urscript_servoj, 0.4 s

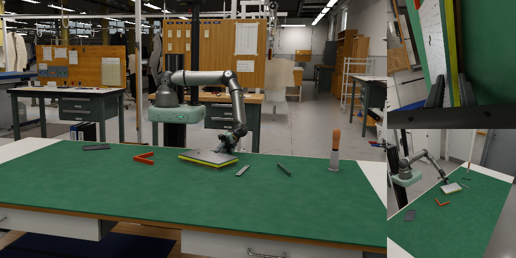R joints -97 83 -40 89 -31 43 47, 419 394 28, 81 -42 -41, -37 19 -91, 21. Torso joints 575. Base. Camera 2292 728 532, -95 -24 -20, -24 97 1
servoj([-1.6943, 1.4410, -0.7068, 1.5540, -0.5478, 0.7426, 0.8157])
rq_move(206)
set_torso([0.575])
set_base([0.000, 0.000, 0.0000])

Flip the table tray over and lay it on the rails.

servoj([-1.6884, 1.4303, -0.7009, 1.5579, -0.5451, 0.7310, 0.8108])
rq_move(173)
set_base([0.000, 0.000, 0.0002])
